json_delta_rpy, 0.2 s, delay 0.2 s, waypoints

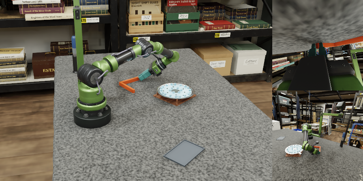R 318 388 781, -75 23 -62, -29 -96 0, 13. Camera -90 -1337 1534, 19 88 -43, 98 -21 1

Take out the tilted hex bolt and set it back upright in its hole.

{"arm": {"position": {"x": 0.2, "y": 0.1, "z": 0.0}, "rotation": {"roll": -0.1, "pitch": -0.6, "yaw": -0.1}, "grip": 0.07}}
